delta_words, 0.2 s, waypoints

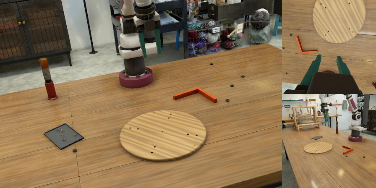R 2 360 1045, 6 99 15, -97 9 -22, 42. Camera 634, -5 45 89, 99 10 0

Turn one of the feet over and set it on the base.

R right 30 down 22 away 36 tipaway 8 cw 1 tipright 1
